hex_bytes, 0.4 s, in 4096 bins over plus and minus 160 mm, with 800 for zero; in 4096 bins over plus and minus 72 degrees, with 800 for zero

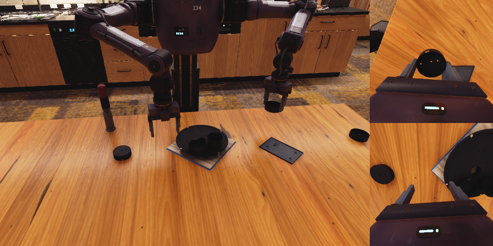R -84 555 775, 1 100 0, 98 -1 21, 90. L 394 541 952, 0 100 0, 61 0 -79, 72. Base. Camera 1420, -1 55 83, 100 1 0

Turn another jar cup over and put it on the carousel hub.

86739B8348008048662993A067F7DE80E8006ED6E9800800800
